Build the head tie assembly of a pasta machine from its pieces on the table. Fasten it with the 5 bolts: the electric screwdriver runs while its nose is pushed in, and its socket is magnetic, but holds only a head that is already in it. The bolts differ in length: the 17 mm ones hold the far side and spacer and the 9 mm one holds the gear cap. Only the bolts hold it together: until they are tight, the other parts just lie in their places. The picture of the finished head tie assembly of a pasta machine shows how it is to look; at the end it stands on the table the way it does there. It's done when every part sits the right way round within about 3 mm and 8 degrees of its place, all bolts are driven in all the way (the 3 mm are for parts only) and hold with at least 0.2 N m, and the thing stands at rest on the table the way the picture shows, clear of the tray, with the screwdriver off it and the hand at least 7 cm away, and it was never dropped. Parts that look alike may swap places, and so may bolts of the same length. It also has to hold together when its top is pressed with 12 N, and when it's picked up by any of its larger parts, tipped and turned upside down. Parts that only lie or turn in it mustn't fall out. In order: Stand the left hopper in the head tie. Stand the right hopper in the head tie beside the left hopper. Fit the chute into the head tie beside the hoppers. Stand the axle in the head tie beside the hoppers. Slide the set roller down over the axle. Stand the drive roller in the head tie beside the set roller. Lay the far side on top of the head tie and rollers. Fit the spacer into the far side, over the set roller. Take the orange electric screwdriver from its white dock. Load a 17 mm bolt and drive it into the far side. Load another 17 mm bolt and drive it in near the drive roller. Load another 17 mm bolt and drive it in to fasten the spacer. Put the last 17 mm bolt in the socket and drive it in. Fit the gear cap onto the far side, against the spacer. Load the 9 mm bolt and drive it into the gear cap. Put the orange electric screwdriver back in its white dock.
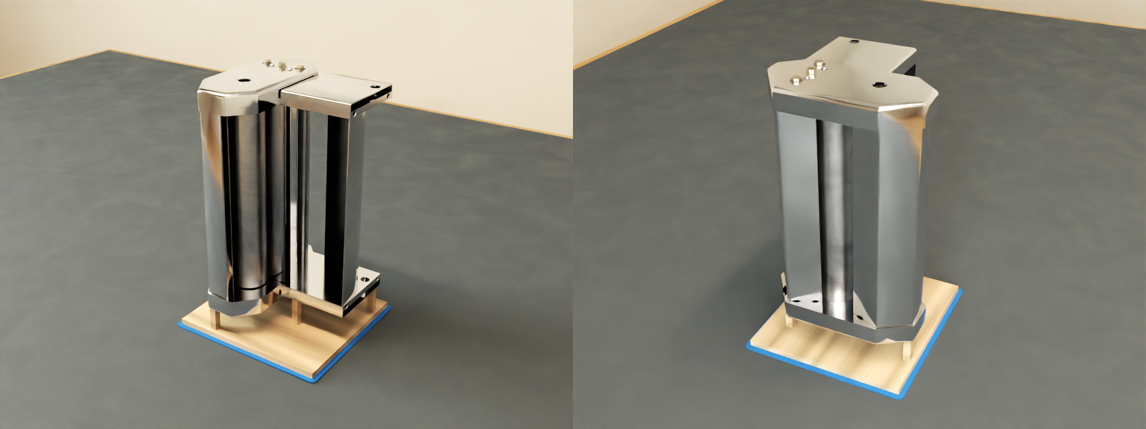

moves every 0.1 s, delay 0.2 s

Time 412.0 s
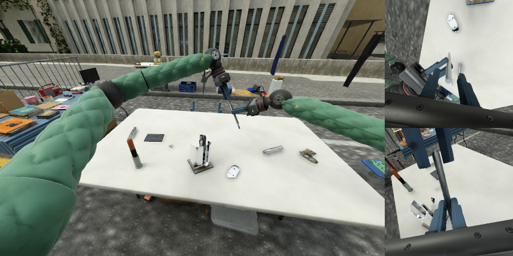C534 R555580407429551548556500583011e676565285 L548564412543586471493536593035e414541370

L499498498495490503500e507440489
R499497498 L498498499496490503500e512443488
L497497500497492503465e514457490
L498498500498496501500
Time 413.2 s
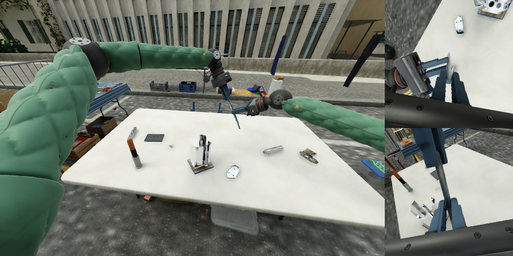C534 R555580407429551548556500583011e676565284 L548564412543585471469544584012e414509363

R498498499
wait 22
R498498499501499500522
hold
R499498499500500500500
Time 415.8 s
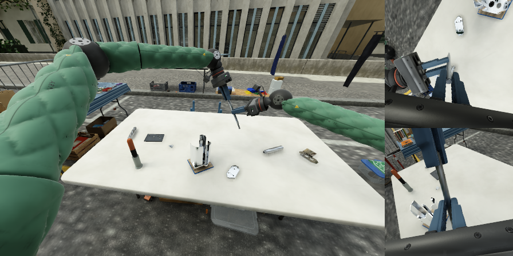C534 R555580407429551548556500583011e676565285 L548565412543586471469544584012e414509363

hold
hold
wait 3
R503496496
R512490490
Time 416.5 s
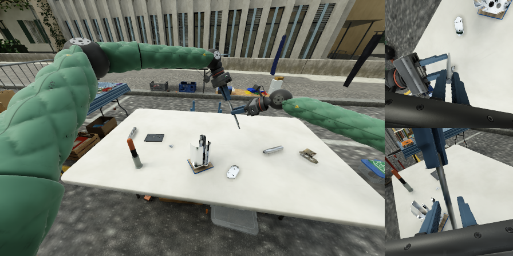C534 R555579407428551548556500583033e676565285 L548565412542586471469544584012e415509363

R519484485
R522482483
R520483484
R517484487
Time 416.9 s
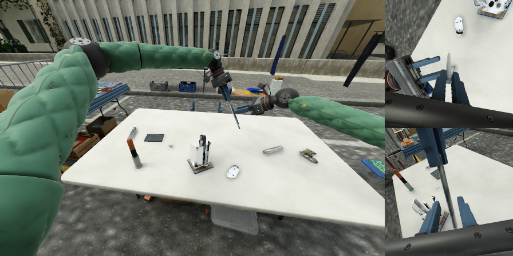C534 R561576403429551548556500583033e679564279 L548565412542586471469544584012e415509363

R511489491 L498497500501503499500
R503494496 L497493499504507498500
L496489498507513497500
L495485497511520496500
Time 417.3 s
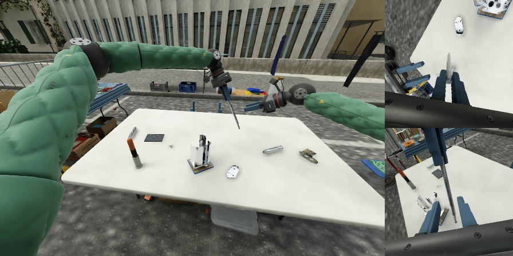C534 R568570398429551548556500583033e682563272 L548564412542586470471544585012e414510363

L494484497513525495500
L492483495514528494500
L491484495514529494500
L490485495514529495500
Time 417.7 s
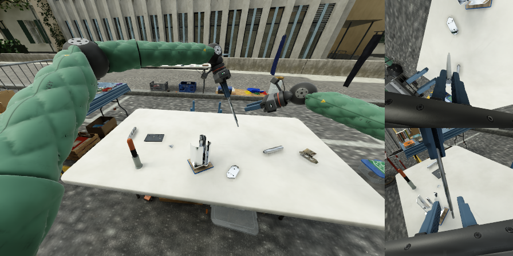C534 R568570398428551548556500583033e682563272 L547559412539588472499531595012e414510363

L489487494514530495500
L488488494513530495500
L487490494512530495500
R499498499 L487492494512530496500
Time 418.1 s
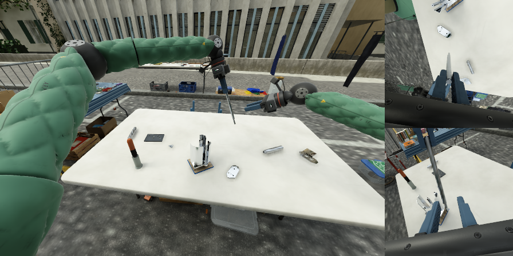C534 R568570398428551548556500583033e682563272 L543554410534591475544508589012e411511363

L487493493512531496500
L486494493511531496500
L486495493510531496500
L487496493510531497500
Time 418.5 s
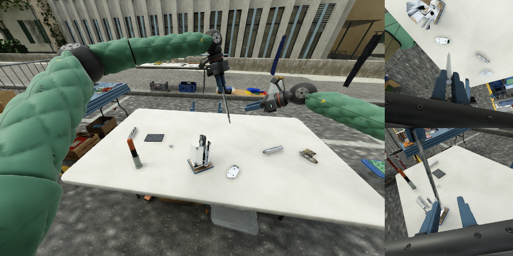C534 R569570398428551548556500583033e682563272 L538550407528593478580490559012e408513363

L487498494510532497500e501508503
L487499494509531497500
L487500494509532497500
L486501494508532497500
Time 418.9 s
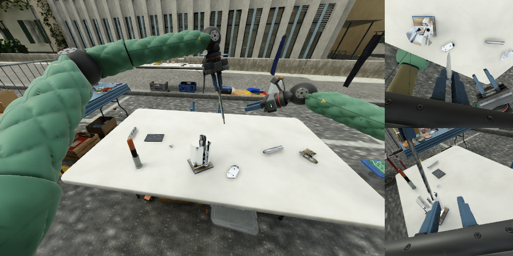C534 R569570398428551548556500583033e682563272 L533550405523595480597480513012e405516363

L487501493507531497500
L487503493508532498500
L488504493507532498500
L489506494506532498500
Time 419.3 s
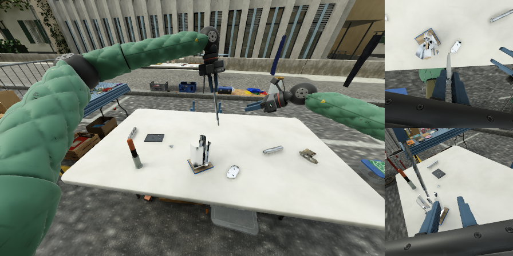C534 R569570398428551548556500583033e682563272 L527551402517597483590477463012e402520363

L489508495506533499500e501511503
L490510495506533499500
L491512496505533499500
L491515496504533499500
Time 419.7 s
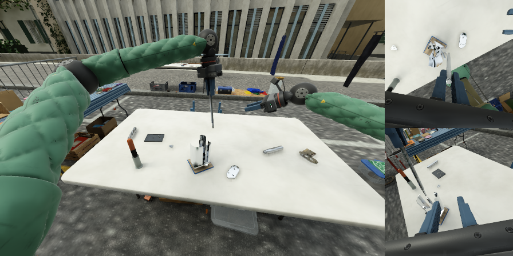C534 R569570398428551548556500583033e682563272 L522554400512598486560482422012e399524364

L492520496504533499500
L493525497503532499500
L493530498502525500500
L494536498500515500500e501521503
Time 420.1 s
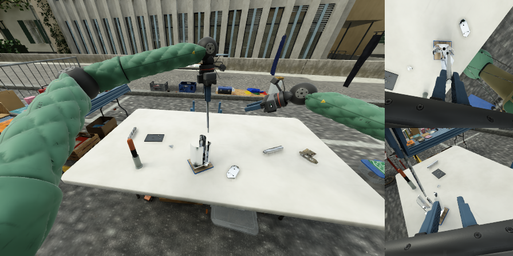C534 R569570398428551548556500583033e682563272 L519562399506599489514488402012e397530365

Re497502506 L497539499499507500500
L499540500499502499500
L500538500499500499500
L499543500
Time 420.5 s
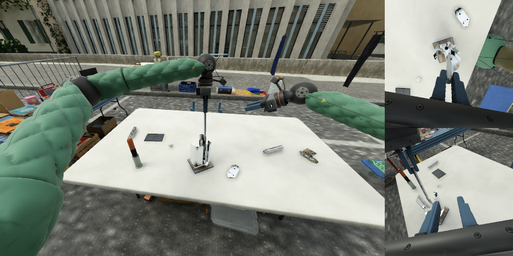C534 R569570398428551548556500583033e682563272 L517578399503599488488489401012e396538365

L499538500499500500500
L498534500
L498530500499500499500
L498522499
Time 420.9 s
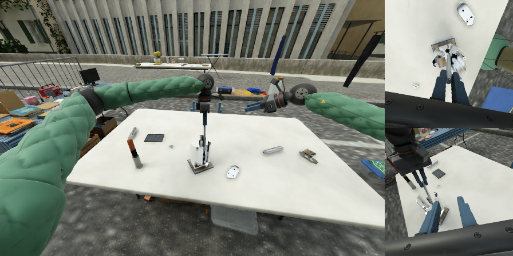C534 R569571398429551548556500583033e683563271 L517597399504599487487487402012e395548366

L498516498
L499511498
L499507498499500500500
L498505499
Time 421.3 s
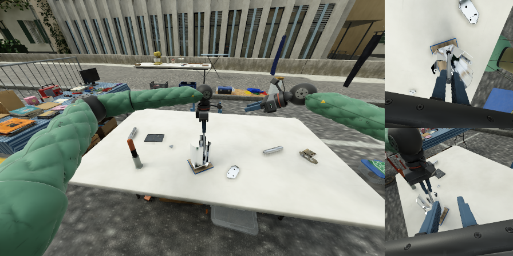C534 R569571398429551548556500583033e683563271 L517609399504599486487487402012e395554366

L498502499
hold
L499498499
hold
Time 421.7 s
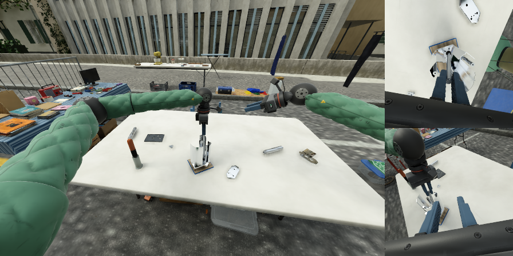C534 R569571398428551548556500583033e682563271 L517612399504599485487486402012e394556366

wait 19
L499500498
L499503497
L499504497
L499503498
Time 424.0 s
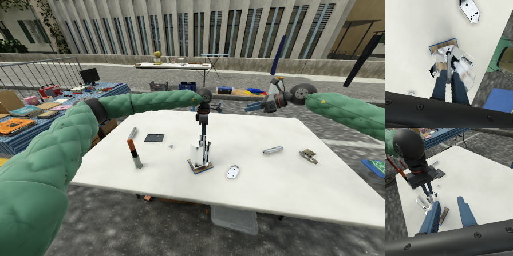C534 R569571398428551548556500583033e683563272 L517612399504599485487486402012e395556366

L499502499
L499501499
L499500500
L498501501
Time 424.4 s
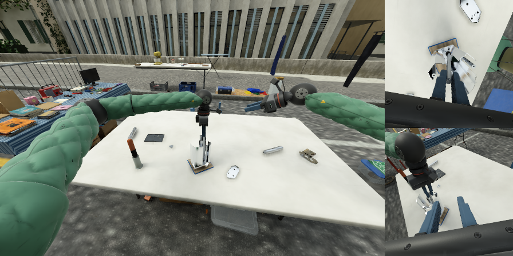C534 R569571398428551548556500583033e683563272 L517614398504599485487486402012e395558366

L498501502
L498501503
L498501503
L498501502
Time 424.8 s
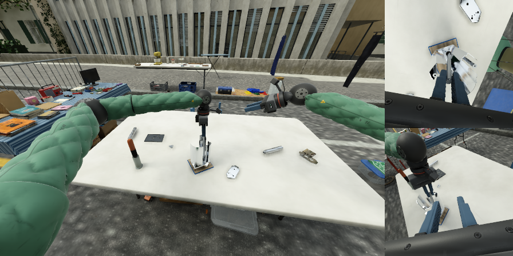C534 R569571398428551548556500583033e683563272 L517614399504599484487485402012e395558366

L498500500503500500500
L499500497504500501500
L501499493506500501500
L502497491506500501500
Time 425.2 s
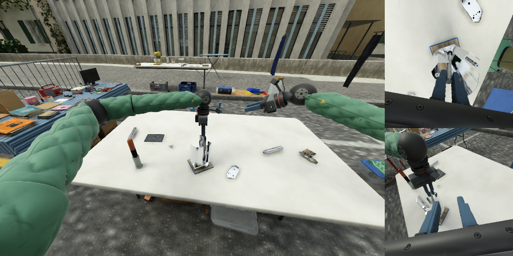C534 R569571398428551548556500583033e683563272 L516615400504599486487486402012e395558366

L501497491506500501500
L501497491506500501500
L501497490506500501500
L502498490506500501500
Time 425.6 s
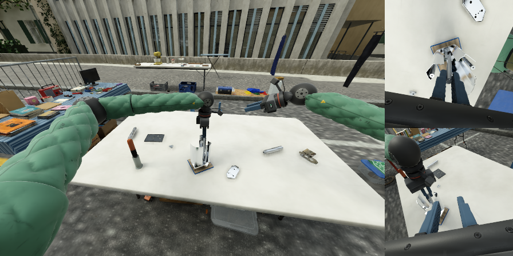C534 R569570398428551548556500583033e682563272 L517615396502600493487494401012e394556366

L502499490504500501500
L501500493
L500500496
hold
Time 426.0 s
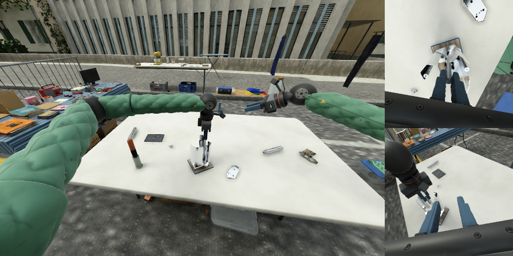C534 R569571398428551548556500583033e682563272 L518615393500600500487500401012e395555366

hold
hold
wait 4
L499501499
L499508499
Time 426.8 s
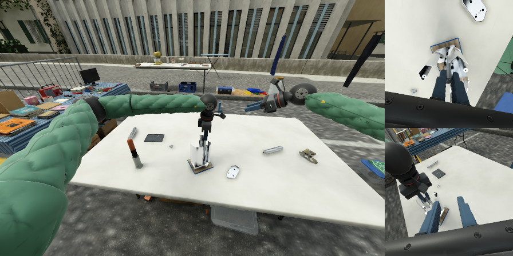C534 R569571398428551548556500583033e682563272 L519615392500600500487500401012e395555366

L499514499
L499511499
L499506499e505503502
Re497503506 L499503499
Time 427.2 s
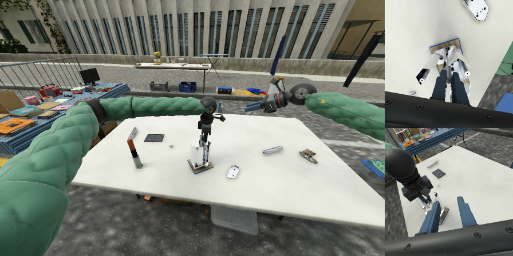C534 R569571398428551548556500583033e682563272 L519620392500600500487500401012e395557366

L498501499e504505501
L498500499
hold
hold
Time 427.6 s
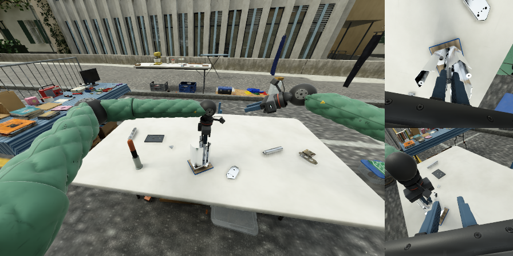C534 R569572398428551548556500583033e682564272 L518624392500600500487500401012e395558366

hold
hold
hold
hold
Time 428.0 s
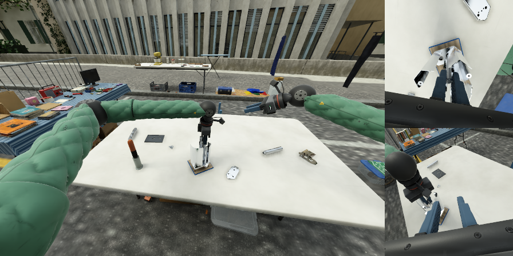C534 R569572398428551548556500583033e683564272 L518624392500600500487500401012e395559366

L499500499501500500514
L499500499501500500508
hold
hold
L499497499
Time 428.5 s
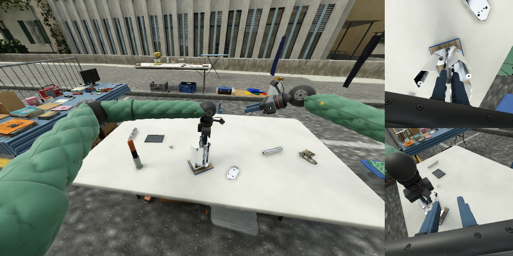C534 R569572398428551548556500583033e683564272 L518624392500600501487501401015e395559366

L499489498
L499479498
L498473498
L498472499
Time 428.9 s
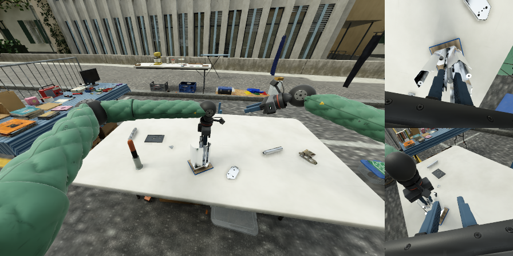C534 R569572398428551548556500583033e683564271 L518622392500600501487501401020e395558366

L498473499
L498478498
L499486498
L499494499
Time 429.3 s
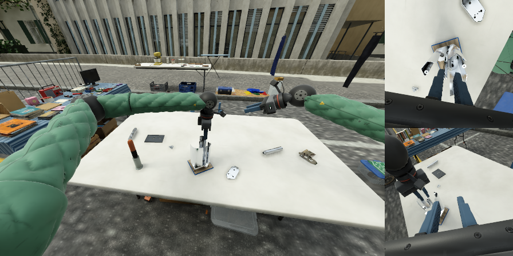C534 R569572398428551548556500583033e683564272 L518611392500600501487501401020e394553366

hold
hold
hold
hold
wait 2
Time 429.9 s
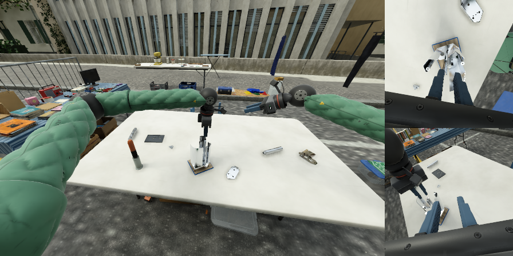C534 R569572398428551548556500583033e683564272 L518608392500600501487501401020e394552366

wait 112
R501501499500499499506
R509507502500498496500
R519515505500496492508
R530524507500493489500
R536529508500491487505
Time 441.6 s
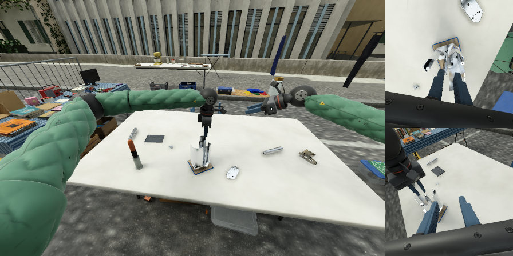C534 R572575399430554546553498584041e683564271 L518608392500600501487501401020e394552366

R539531508500490486500
R539532508499489485506
R540532508499489485500e494502513
R541531509499489486505
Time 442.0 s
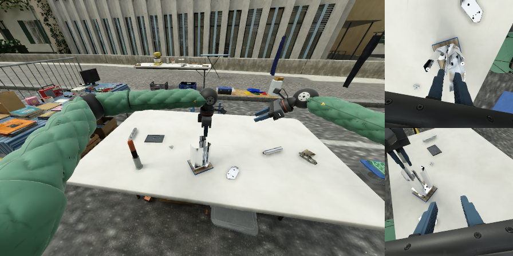C534 R589589402436567536540489591052e682566271 L518608392500600501487501401020e394552366

R542530510498488487500
R543531511497487487505
R541531510497487488500
R541533508497487488506
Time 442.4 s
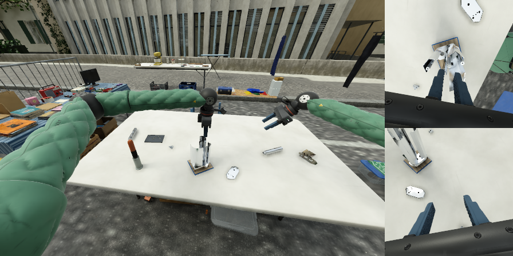C534 R608603407445580523520486597062e681567274 L518608392500600501487501401020e394552366

R541532507497487489500e488504523
R542531508497487489500
R544530508497486489500
R541529508496486490500
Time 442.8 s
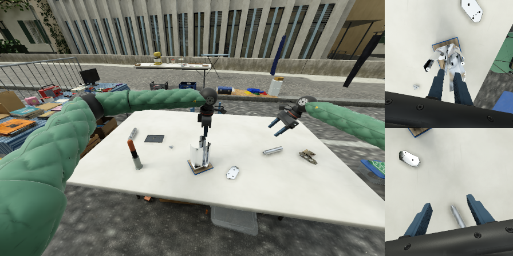C534 R627618410456589508497489599068e678568280 L518608392500600501487501401020e394551366

R538527508496487491500
R530522507496489493505
R521514504497493495500
R513508502498496496500
